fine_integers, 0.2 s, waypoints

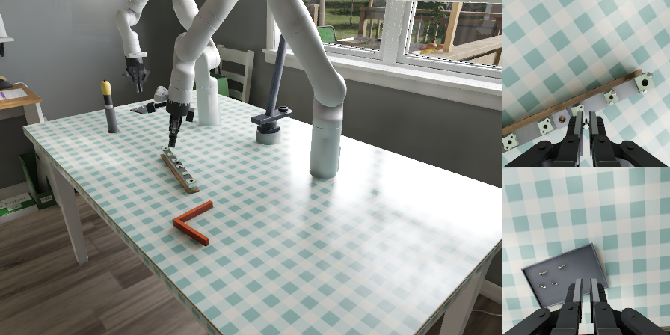R 210 -688 885, 1 10 -99, 99 -12 0, 8. L 412 -28 867, 14 -22 -97, -59 -80 9, 6. Camera 981 1032 1339, -59 -68 -44, -76 65 -1
20965,-68811,88508,-22958,-20388,-1114,800,41198,-2784,86685,28199,-9108,3052,607

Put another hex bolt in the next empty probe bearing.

19315,-72208,86313,-22916,-20896,-626,900,41058,-2326,84887,28061,-10860,3494,0
